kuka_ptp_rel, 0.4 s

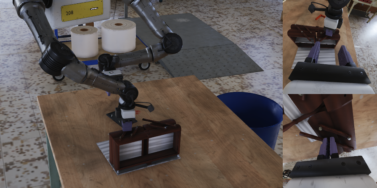R joints 68 10 -115 80 71 -59 -167, 459 -10 179, 0 0 -100, 92 -39 0, 6. L joints 40 27 -116 123 -43 -93 -81, 301 36 274, 90 -25 -36, -27 -96 -1, 54. Torso joints 584. Base. Camera 1778 -906 1174, -71 52 -46, 58 81 2

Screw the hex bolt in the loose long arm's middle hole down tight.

R: PTP_REL {A1 -1.70, A2 0.69, A3 2.67, A4 -0.09, A5 -1.77, A6 -1.81, A7 17.77}
R: GRIP(0.1)
